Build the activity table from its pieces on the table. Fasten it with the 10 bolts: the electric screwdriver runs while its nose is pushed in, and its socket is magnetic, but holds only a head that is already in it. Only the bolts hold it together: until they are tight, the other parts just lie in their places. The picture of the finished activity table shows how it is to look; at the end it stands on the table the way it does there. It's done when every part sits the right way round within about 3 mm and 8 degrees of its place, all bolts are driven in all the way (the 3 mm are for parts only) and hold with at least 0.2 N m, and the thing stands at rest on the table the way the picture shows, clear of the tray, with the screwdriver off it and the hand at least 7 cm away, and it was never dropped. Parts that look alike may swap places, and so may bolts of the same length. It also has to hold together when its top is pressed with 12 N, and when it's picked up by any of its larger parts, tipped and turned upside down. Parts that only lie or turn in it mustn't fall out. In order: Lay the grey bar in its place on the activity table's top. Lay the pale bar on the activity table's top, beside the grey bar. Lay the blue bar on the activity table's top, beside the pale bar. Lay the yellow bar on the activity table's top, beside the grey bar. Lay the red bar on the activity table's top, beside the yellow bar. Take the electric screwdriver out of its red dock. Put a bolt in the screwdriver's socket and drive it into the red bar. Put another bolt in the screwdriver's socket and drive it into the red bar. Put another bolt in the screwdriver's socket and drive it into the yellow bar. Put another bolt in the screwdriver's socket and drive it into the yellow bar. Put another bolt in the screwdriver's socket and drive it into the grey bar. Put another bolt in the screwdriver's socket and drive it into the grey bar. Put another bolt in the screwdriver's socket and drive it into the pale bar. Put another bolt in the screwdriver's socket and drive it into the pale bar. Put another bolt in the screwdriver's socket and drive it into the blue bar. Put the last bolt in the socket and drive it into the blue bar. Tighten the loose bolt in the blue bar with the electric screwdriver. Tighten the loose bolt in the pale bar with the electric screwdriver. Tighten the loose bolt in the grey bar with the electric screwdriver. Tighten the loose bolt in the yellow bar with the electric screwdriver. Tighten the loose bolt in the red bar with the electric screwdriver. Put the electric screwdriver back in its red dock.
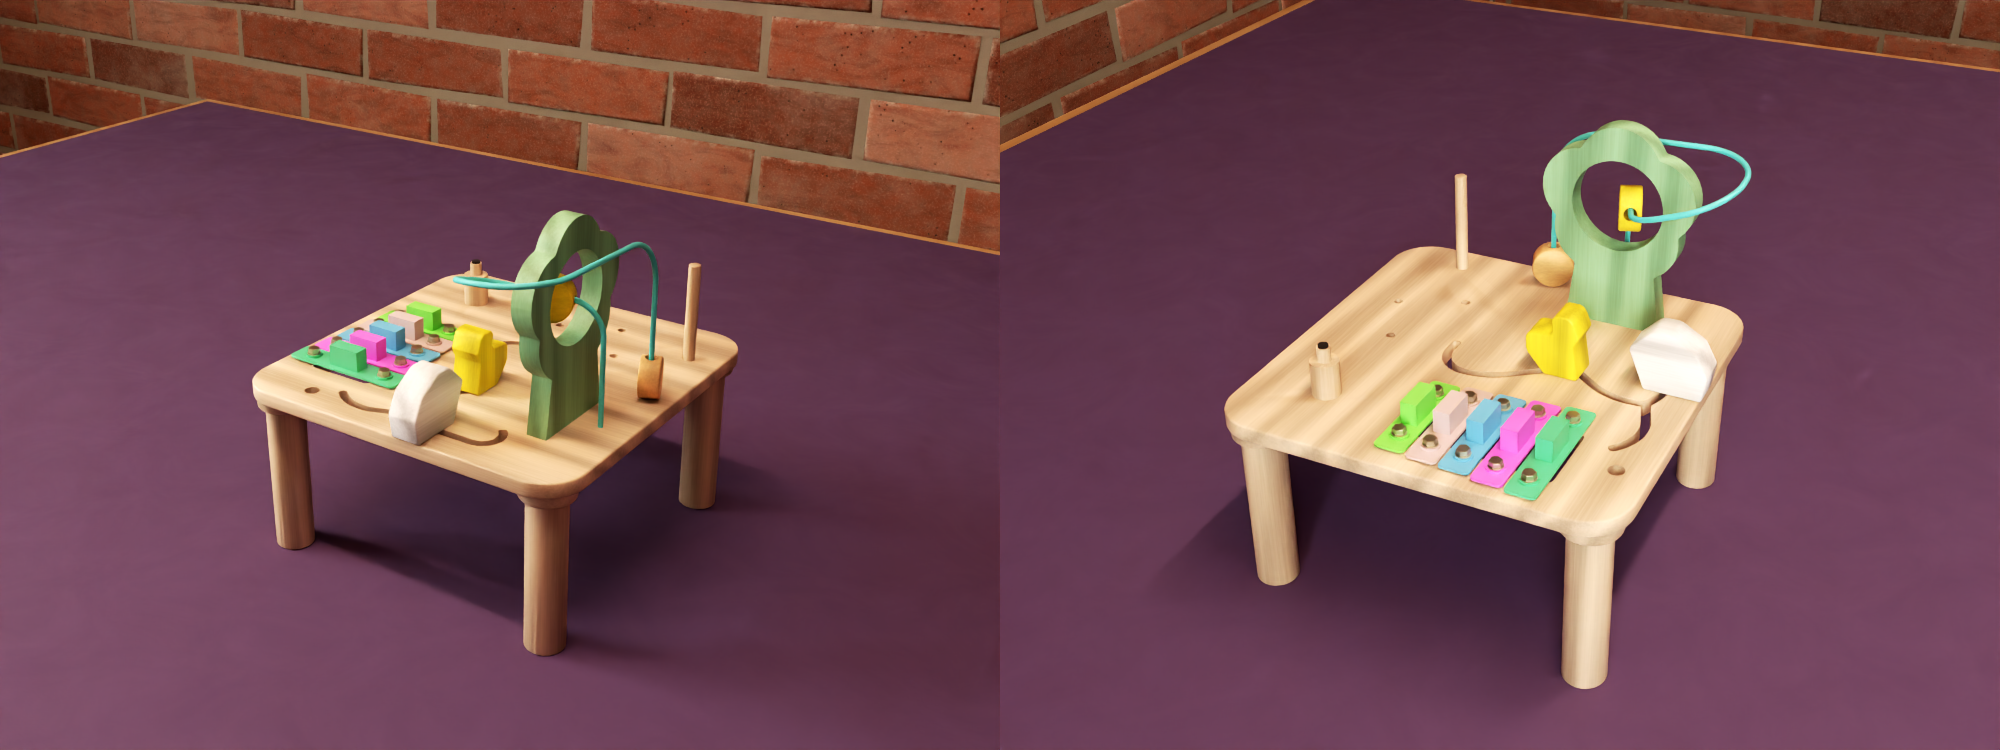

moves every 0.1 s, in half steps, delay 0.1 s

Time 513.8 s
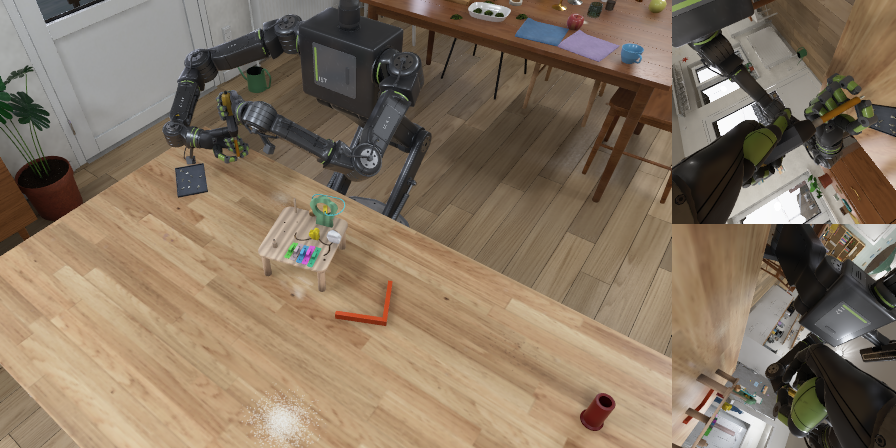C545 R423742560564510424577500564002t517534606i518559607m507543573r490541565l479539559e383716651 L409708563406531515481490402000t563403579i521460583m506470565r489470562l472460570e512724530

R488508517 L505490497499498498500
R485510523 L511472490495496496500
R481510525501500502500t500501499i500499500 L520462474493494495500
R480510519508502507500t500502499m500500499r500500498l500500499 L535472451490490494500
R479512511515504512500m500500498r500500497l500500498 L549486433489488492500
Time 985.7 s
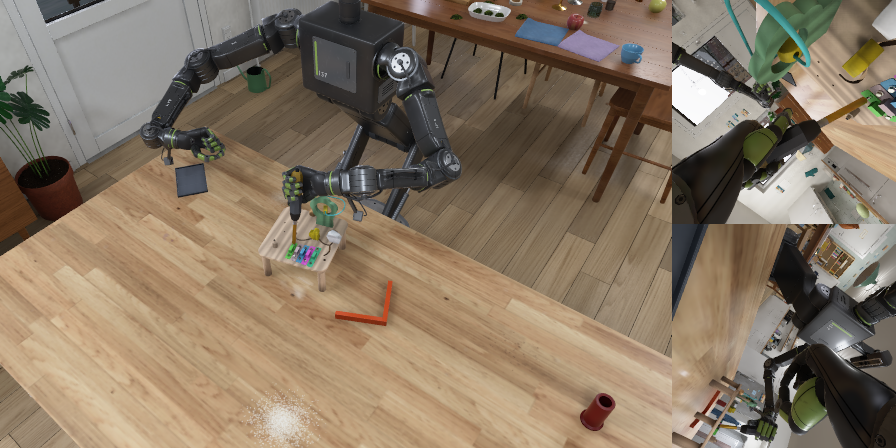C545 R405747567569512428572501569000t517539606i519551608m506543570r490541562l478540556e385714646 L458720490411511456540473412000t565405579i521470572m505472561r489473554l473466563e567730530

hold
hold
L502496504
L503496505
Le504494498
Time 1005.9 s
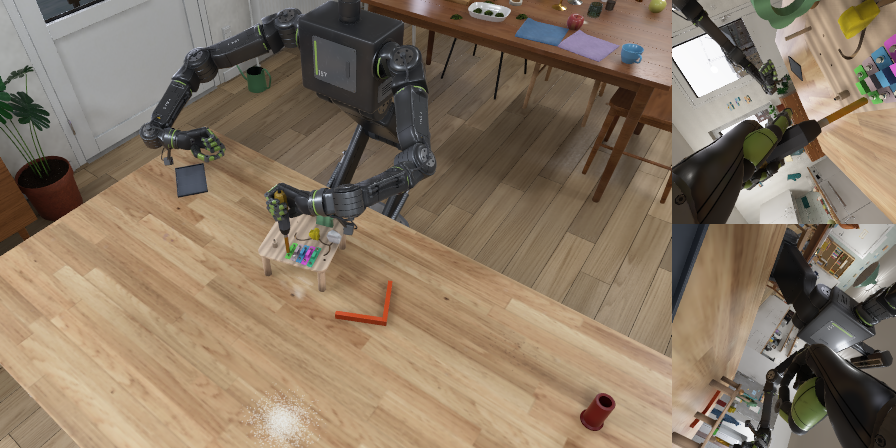C545 R405747567569512428572501569000t517539606i519551608m506543570r490541562l478540556e385712645 L451720472413532462538493408000t565404579i521470572m505472560r489473554l473467562e547719522

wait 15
L501500502
L502506504498500501500
L502508504
L504504503
L502500504
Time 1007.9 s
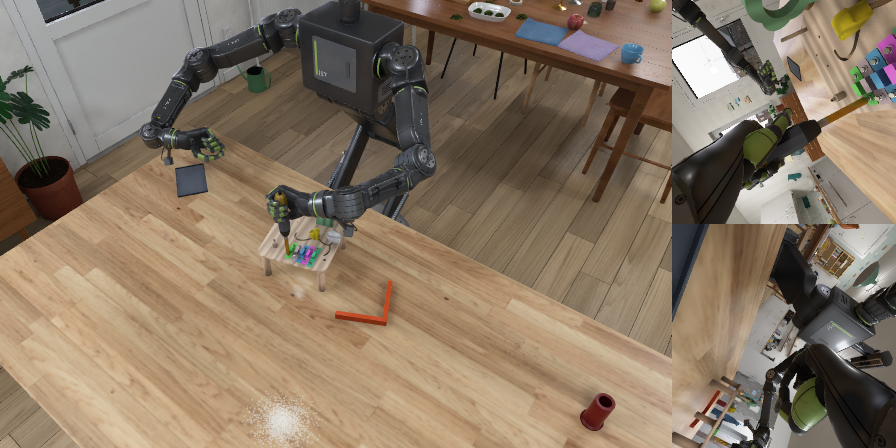C545 R405747567569512428572501569000t517539606i519551608m506543570r490541562l478540556e385712646 L451722472413531461538493408000t565404579i521470572m505472560r489473554l473467562e547720522

L499500503
L499500503
L500502504
L502502504
L504502500
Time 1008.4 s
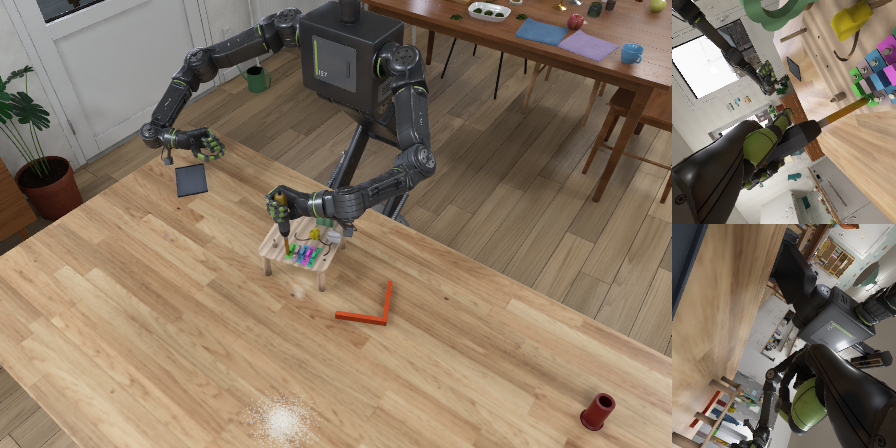C545 R405747567569512428572501569000t517539606i519551608m506543570r490541562l478540556e385712645 L451722472413531461538493408000t565404579i521470572m505472560r489473554l473467562e547720522

hold
L502502504
hold
L500502500
hold
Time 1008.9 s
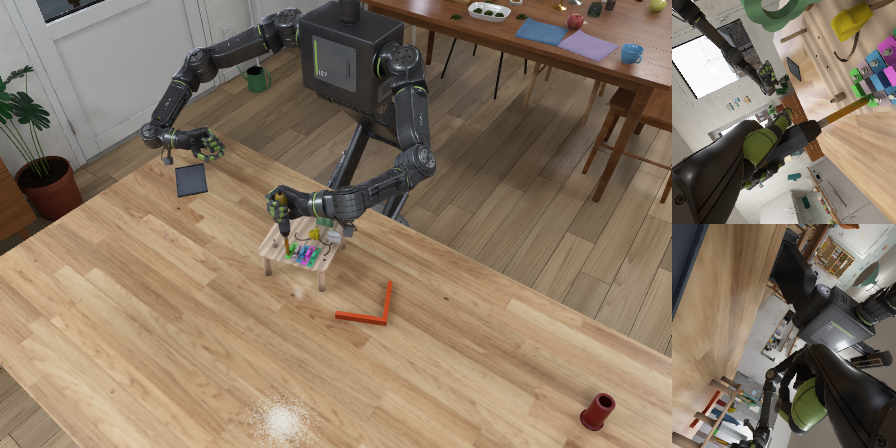C545 R405747567569512428572501569000t517539606i519551608m506543570r490541562l478540556e385712645 L451722472413531461538493408000t565404579i521470572m505472560r489473554l473467562e547720522

L503502501
L504504503
L501506502
hold
hold
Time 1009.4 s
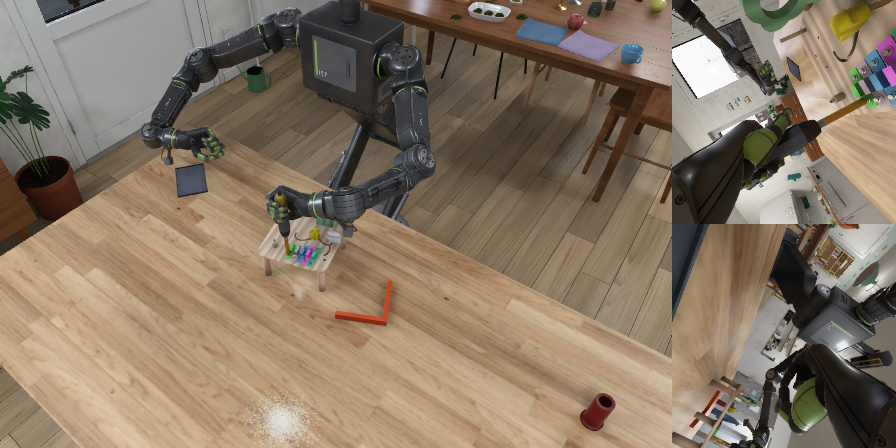C545 R405747567569512428572501569000t517539606i519551608m506543570r490541562l478540556e385712645 L451723472413531461538493408000t565404579i521470572m505472560r489473554l473467562e547720522

hold
hold
hold
hold
hold
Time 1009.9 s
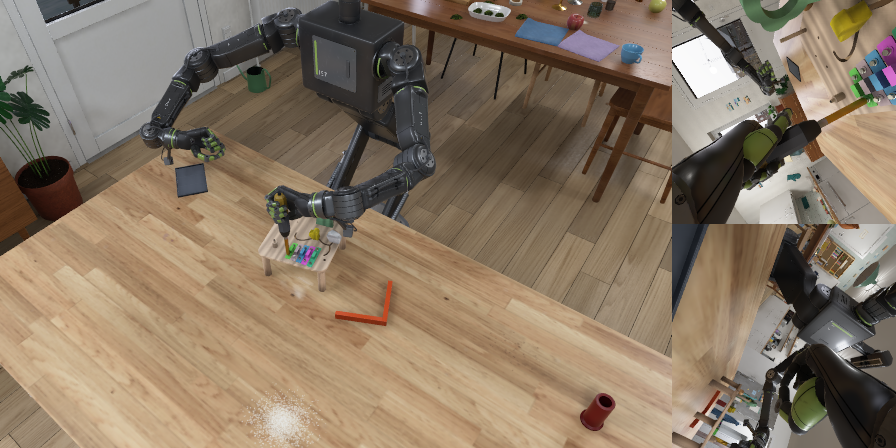C545 R405747567569512428572501569000t517539606i519551608m506543570r490541562l478540556e385712645 L451723472413531461538493408000t565404579i521470572m505472560r489473554l473467562e547720522

hold
hold
hold
hold
hold
